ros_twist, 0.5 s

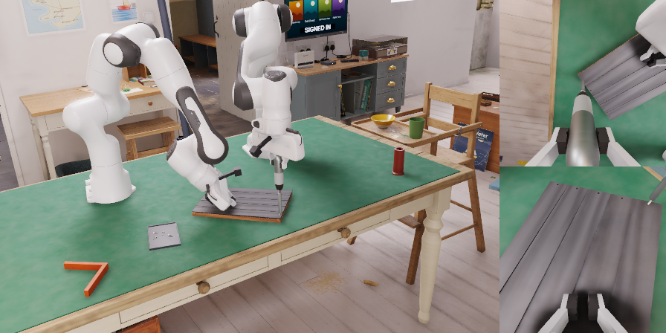R 438 -40 34, 23 62 -75, 91 -41 -6, 12. L 602 50 206, 0 0 -100, -98 -18 0, 30. Camera 1823 -744 797, -81 45 -38, 51 86 -5

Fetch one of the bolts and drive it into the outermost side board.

right_twist: {linear: {x: 0.000, y: 0.000, z: 0.000}, angular: {x: 0.00, y: 0.00, z: 0.00}}
right_gripper: {position: 0.012}
left_twist: {linear: {x: -0.001, y: 0.002, z: -0.014}, angular: {x: 0.00, y: 0.00, z: 0.00}}
left_gripper: {position: 0.000}
